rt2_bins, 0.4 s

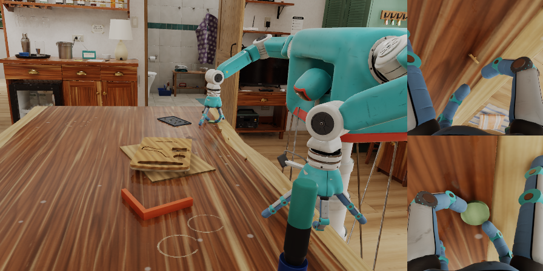R 337 -528 764, 0 0 -100, -67 74 1, 32, tips 0 -23 111, 86 0 116, 0 23 111, -87 0 116. L 272 416 812, 0 0 -100, -16 -99 0, 25, tips 0 20 111, 97 0 108, 0 -19 111, -96 0 108. Base. Camera 577 951 1166, -13 -94 -30, -99 12 5

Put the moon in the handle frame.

0 131 136 147 128 128 135 220 128 128 128 128 128 128 128 129 128 127 128 127 128 128 128 128 128 128 204 128 128 128 128 128 128 128 128 128 128 128 128 128 128 128
